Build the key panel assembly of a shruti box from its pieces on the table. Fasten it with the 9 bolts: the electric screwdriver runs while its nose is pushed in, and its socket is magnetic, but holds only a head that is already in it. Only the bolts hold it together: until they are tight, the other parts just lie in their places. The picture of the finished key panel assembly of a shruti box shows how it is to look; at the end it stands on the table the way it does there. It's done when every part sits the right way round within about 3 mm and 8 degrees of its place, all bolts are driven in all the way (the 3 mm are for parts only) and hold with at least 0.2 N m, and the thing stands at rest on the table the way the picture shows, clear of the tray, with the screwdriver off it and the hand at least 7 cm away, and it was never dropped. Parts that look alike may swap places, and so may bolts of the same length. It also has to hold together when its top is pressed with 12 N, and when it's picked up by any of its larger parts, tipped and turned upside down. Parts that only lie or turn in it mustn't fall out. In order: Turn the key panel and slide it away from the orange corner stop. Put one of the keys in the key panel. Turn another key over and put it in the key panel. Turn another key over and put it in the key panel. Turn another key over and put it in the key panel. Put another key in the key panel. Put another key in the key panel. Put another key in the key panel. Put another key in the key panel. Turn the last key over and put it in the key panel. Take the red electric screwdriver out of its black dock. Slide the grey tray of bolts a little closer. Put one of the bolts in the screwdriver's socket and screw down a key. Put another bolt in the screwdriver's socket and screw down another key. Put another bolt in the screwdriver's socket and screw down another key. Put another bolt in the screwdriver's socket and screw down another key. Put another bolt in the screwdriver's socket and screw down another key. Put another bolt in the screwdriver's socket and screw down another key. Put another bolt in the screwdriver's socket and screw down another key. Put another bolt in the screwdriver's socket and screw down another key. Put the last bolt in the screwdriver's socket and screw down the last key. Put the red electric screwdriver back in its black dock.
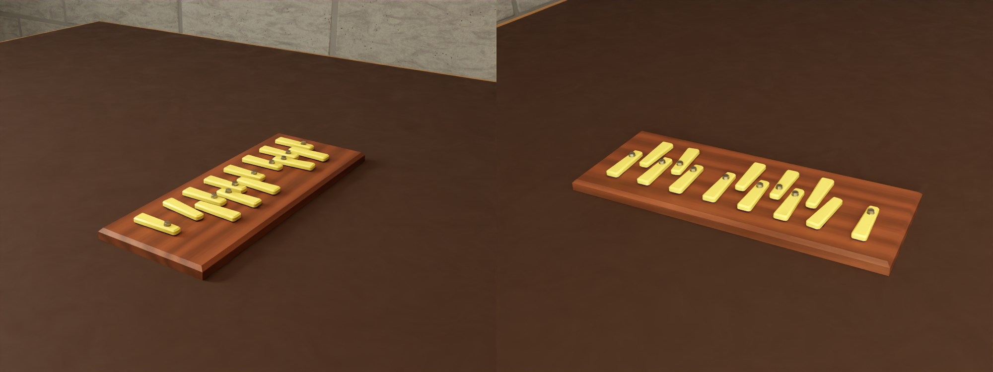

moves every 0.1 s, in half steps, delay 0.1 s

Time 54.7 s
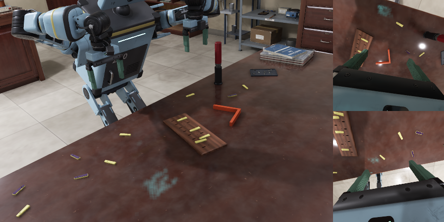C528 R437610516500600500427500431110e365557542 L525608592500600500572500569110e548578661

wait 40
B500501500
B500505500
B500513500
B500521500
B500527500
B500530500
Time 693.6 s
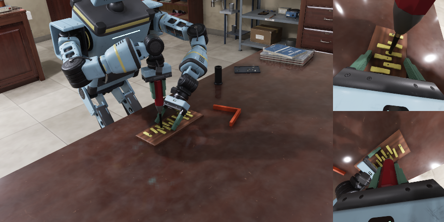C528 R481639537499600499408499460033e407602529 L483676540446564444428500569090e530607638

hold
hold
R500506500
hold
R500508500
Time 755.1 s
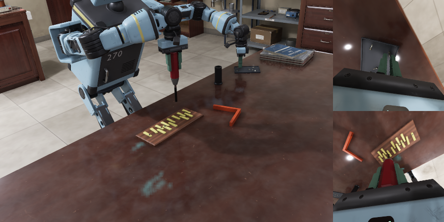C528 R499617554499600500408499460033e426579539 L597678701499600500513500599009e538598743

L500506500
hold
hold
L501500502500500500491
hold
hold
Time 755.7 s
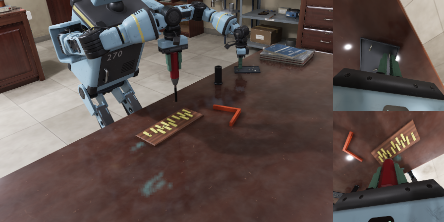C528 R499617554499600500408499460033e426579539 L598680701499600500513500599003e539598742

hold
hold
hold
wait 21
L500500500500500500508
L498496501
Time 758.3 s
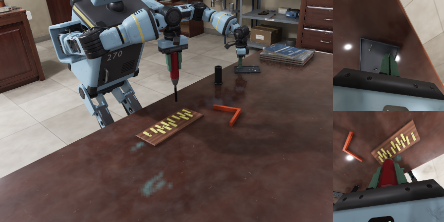C528 R499617554499600500408499460033e426579539 L598680701499600500513500599002e539598742

L498490501
L500478500
L499466498
L495456489501500502500
L489454474501498504500
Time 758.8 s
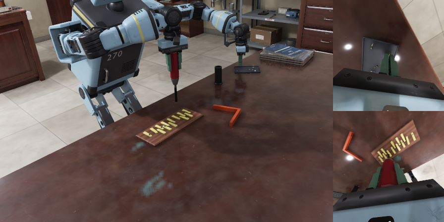C528 R499617554499600500408499460033e426579539 L597676701499600500513500599002e538597744

L481456453502494508500
L473462433502492514500
R500498500 L467468418501490518500e529496456
L462470409501490518500
L459470406501490518500
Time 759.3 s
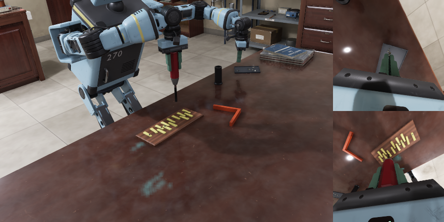C528 R499617554499600500408499460033e426579539 L591664686490599500507500600002e541596738

L459470406502488520500
L459468406499488519500e528494438
L459468406499488519500
L459468408499488519500
L459468408499490519500
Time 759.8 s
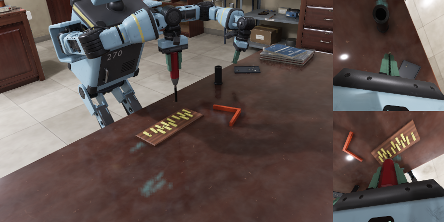C528 R499617554499600500408499460033e426578539 L580655660472596499496500600002e549595722

L458470408497490519500
L456476409497488519500e514496438
L448488411497488519500
L443496414497488518500
L437504418497488518500
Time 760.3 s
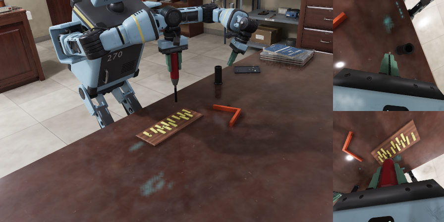C528 R499617554499600500408499460033e426580539 L568649635456589494486500599002e553595705

L431514424495490518500
L427518425495490518500e500516463
L426520423495488518500
L428520422495488520500
L430520420494486522500
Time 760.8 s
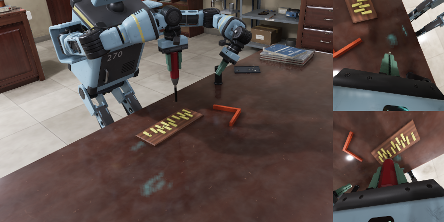C528 R499617554499600500408499460033e426579539 L549652613442580486476500597002e554600693

L430518420491484526500
L424516422487480529500e491538469
L426516421484476533500
L430516420481474536500
L432518419480474539500
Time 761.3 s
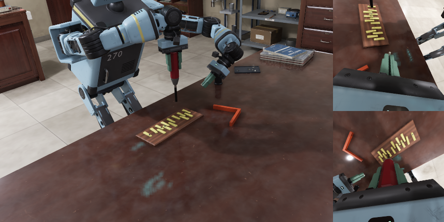C528 R499617554499600500408499460033e426579539 L529657591427561468460500592002e551611682

L434514419477474538500e476566480
L434514419475472536500
L435512416475472536500
L439510424476476532500
L444506433479480522500
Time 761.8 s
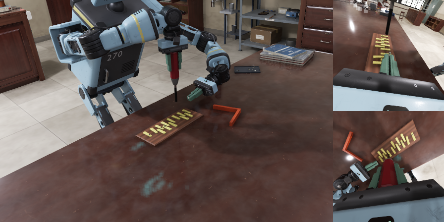C528 R499617554499600500408499460033e426579539 L510661569423525441439499579002e543630676

L454502446485486514500
L462498461491492507500
L472496475497496503500
L483498484
L492500492
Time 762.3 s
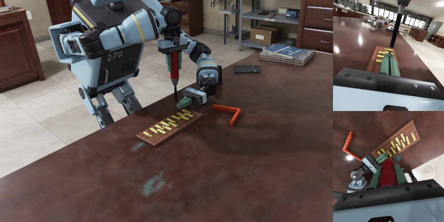C528 R499617554499600500408499460033e426579539 L499661556428508431431500572002e534641669

hold
hold
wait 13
R500500500
R500504500
R500508500
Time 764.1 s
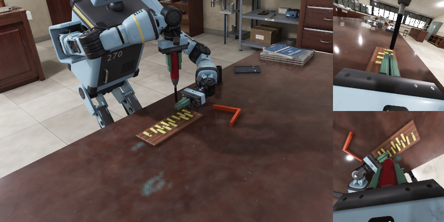C528 R499617554499600500408499460033e426579539 L498661554428508431431500572002e534641668

R499512498 L500498500
R499514498
R500514500
R500514500
R500518500 L500496500498500501508
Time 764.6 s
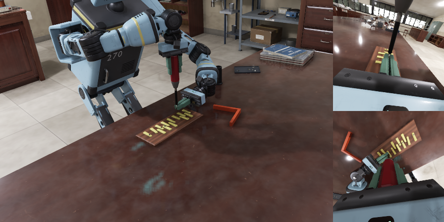C528 R499621554499600500408499460033e425581539 L498662554428508431431499572003e534641668

R500516500
hold
hold
R501500502
R501498502
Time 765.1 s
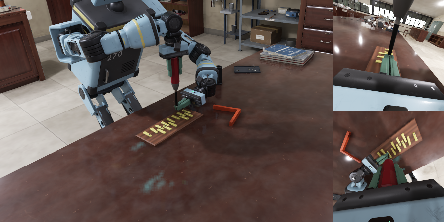C528 R499622554499600500408499460033e425582538 L498662554428508431431500572003e534641668

R500494500
R500498500500500500500 L500500500500500500500
hold
hold
hold
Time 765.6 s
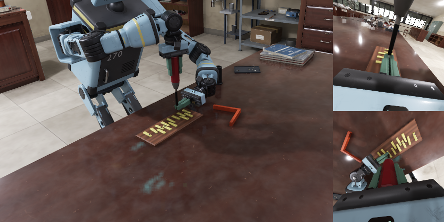C528 R499622554499600500408499460033e426582538 L498662554428509431431500572002e534641667

hold
L500498500
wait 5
R501498502
hold
R499496502
hold
hold
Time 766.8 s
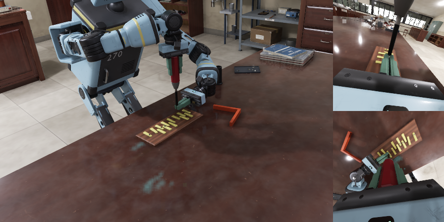C528 R499621554499600500408499460033e426581539 L498661554428508431431500572002e534641667

R500498500
hold
hold
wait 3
L500500500500500500514
hold
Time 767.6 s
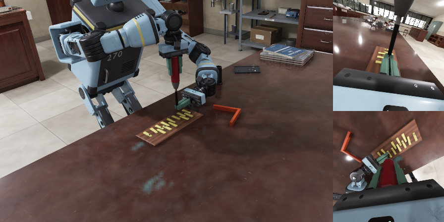C528 R499621554499600500408499460033e426581538 L498661554428508431431500572002e534641667

L501500502500500500517
R498498499 L501502504
R495498497 L504504505500500500515
R487502489 L506506507501500498500
R477506477 L505510505505500495520
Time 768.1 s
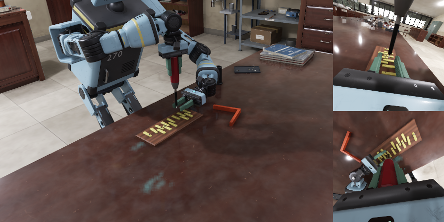C528 R498622554499600500408499460033e425582538 L498662555428508431431500572036e534641668

R466510468 L495516497515500486500
R459514464 L486522487524498475525
R459518464 L474528474533498464500
R464520469 L466534468541498460518
R473520478 L469532469539498460500
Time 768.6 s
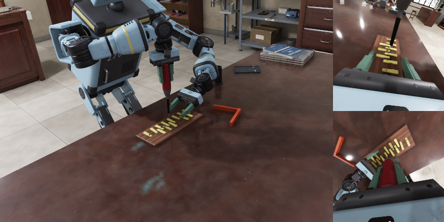C528 R490626546499600500408499460033e415585532 L495667552432533434430500572075e538630663

R484522486 L476530475532496466503
R495522495 L486524485521496478500
R500518500 L494520493511498489500
R501510502 L498516499
R500504500 L498514501
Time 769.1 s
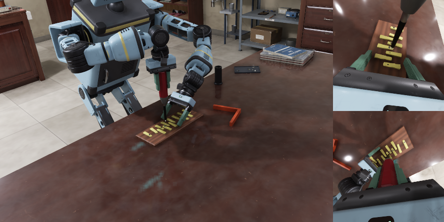C528 R486632542499600500408499460033e411588530 L490675547446564445429500570090e536611647

R500500500 L498510501502500499500
hold
L499512502
hold
R500498500
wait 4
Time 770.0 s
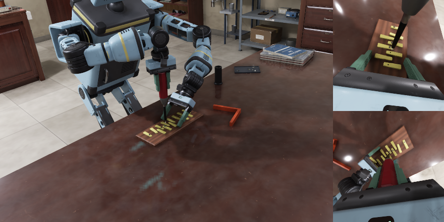C528 R486633542499600500408499460033e411589530 L490676546446564445429500570090e536612646

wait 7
R502500499
R502504501
R505506503
R505508503
R505506503
R502506501
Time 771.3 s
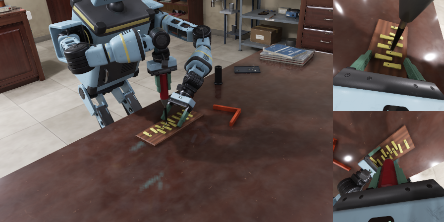C528 R486635543499600500408499460033e412589530 L490676546446564445429500570090e536612646

hold
R500502500
R500502500
R500502500
R500502500
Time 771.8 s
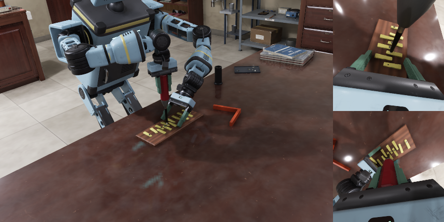C528 R487636543499600500408499460033e412590530 L490676546446564445429500570090e536612646

hold
R500502500
R499502498
R499502498
R502502499
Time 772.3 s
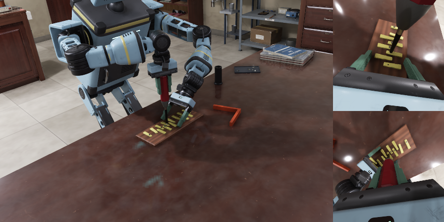C528 R487637543499600500408499460033e412591530 L490676546446564445429500570090e536612646

R502502499
R500502500
R500502500
hold
hold
hold
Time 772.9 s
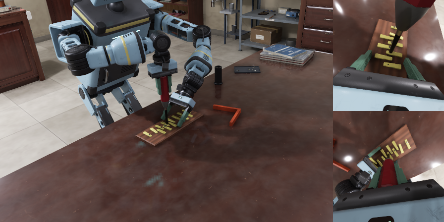C528 R487637543499600500408499460033e412591530 L490676546446564445429500570090e536612646

hold
Re502534501
hold
hold
hold
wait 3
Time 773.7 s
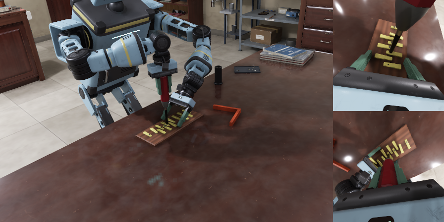C528 R487637543499600500408499460033e412595530 L490676546446564445428500570090e536612646

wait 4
R500504500
R500506500
R499508498
hold
hold
R500506500
hold
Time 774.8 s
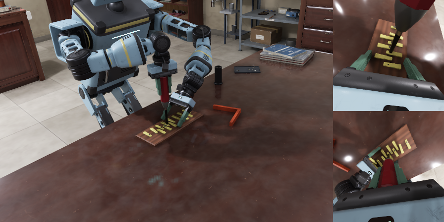C528 R487638543500600500408500460033e412595530 L490676546446564445428500570090e536612646

hold
hold
R502508499
hold
R499506498
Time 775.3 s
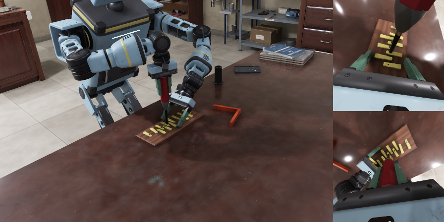C528 R487638543500600500408500460033e412595530 L490676546446564445428500570090e536612646

R499506498
hold
hold
hold
hold
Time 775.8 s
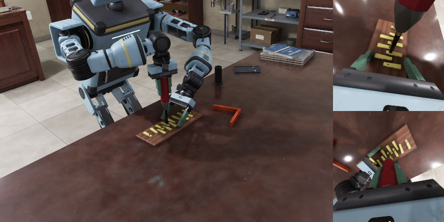C528 R487638543500600500408500460033e412596530 L489676546446564445429500570090e536612646

R500508500
hold
hold
hold
hold
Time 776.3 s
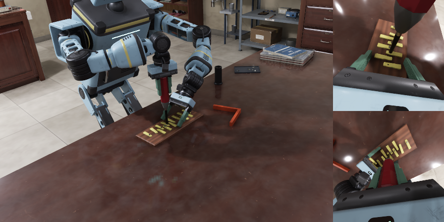C528 R487638543500600500408499460033e412596530 L489676546446564445429500570090e536612646

hold
hold
Re502524501
Le499498496
hold
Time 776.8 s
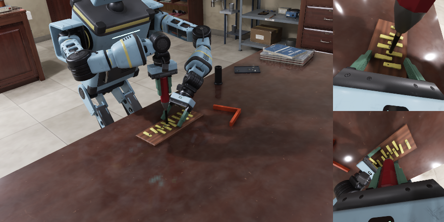C528 R487638543500600500408499460033e412597530 L489676546446564445429500570090e536612646

hold
hold
hold
hold
hold
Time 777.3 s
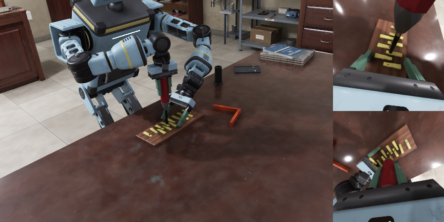C528 R487638543500600500408500460033e413598530 L490676546446564445428500570090e536611646

hold
hold
hold
hold
hold
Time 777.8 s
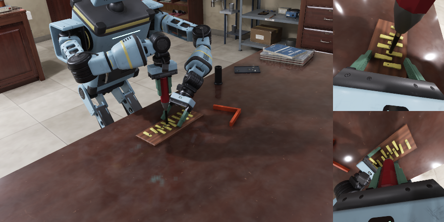C528 R487639543500600500408500460033e413598530 L490676546446564445428500570090e536611646

R501506498
hold
R500506500
R500506500
hold
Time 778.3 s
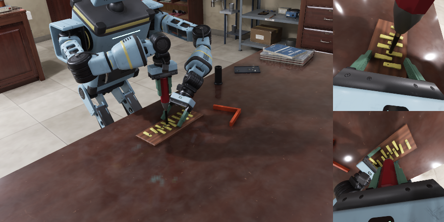C528 R487639543499600500408499460033e413598530 L490676546446564445428500570090e536611646

hold
hold
R499508498
hold
R502506499
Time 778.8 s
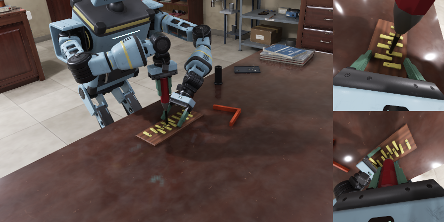C528 R487639543500600500408500460033e412599530 L490676546446564445428500570090e536611646

hold
hold
R499506498
hold
hold
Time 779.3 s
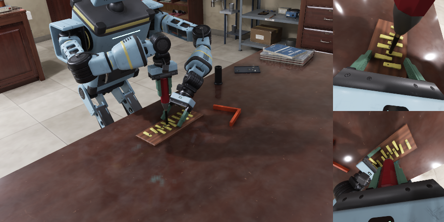C528 R487639543499600500408499460033e413599530 L489676546446564445428500570090e536611646

hold
hold
R502508499
hold
hold
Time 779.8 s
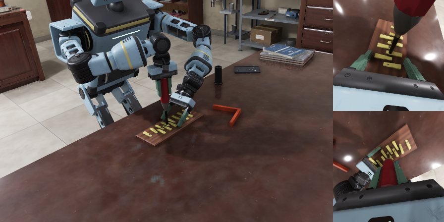C528 R487639543499600500408500460033e413599530 L489676546446564445428500570090e536611646

R499504498
R499506498
hold
hold
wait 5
Re503516503
